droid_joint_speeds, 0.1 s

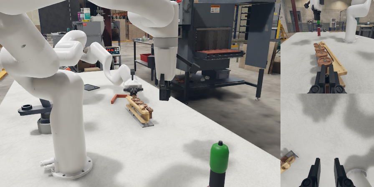R joints 40 -37 -36 145 -23 68 55, 379 -340 979, 1 0 -100, -60 -80 0, 26. L joints -67 74 60 125 21 58 -130, 432 137 844, -27 -96 0, -96 27 0, 6. Camera 37 -1019 1201, 34 90 -29, 94 -35 -1

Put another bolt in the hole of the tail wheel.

[0.00, 0.00, 0.00, 0.00, 0.00, 0.00, 0.00, 0.71, 0.00, 0.01, 0.00, 0.00, 0.00, 0.01, 0.00, 0.87]
